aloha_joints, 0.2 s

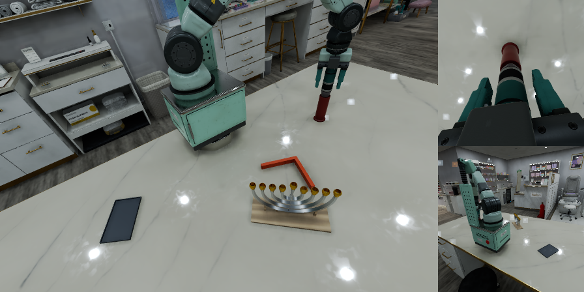R joints -66 43 -3 99 4 38 117, 218 423 924, 0 0 -100, -83 -56 0, 62. Camera 637 -253 1330, -67 29 -68, 51 84 -15
[-1.161, 0.753, -0.054, 1.736, 0.064, 0.658, 2.048, 0.66]

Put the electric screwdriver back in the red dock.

[-1.162, 0.732, -0.056, 1.735, 0.063, 0.681, 2.049, 0.66]
